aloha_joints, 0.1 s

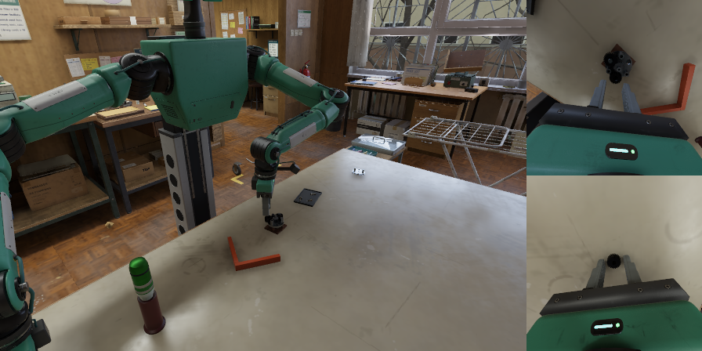R joints 44 76 -70 65 -88 62 81, 472 -733 20, 0 -1 -100, -100 8 0, 35. L joints 72 9 -100 98 70 -80 -51, 453 -72 72, 0 0 -100, 59 -80 0, 31. Torso joints 679. Base. Camera 1014 -663 602, -62 64 -45, 72 69 -2
[1.252, 0.159, -1.746, 1.717, 1.217, -1.402, -0.886, 0.28, 0.761, 1.331, -1.222, 1.133, -1.542, 1.087, 1.419, 0.32, 0.679, 0.000, 0.000, 0.000]

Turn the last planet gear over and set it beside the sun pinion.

[1.252, 0.159, -1.746, 1.717, 1.217, -1.402, -0.886, 0.28, 0.758, 1.328, -1.223, 1.130, -1.542, 1.082, 1.417, 0.32, 0.679, 0.000, 0.000, 0.000]
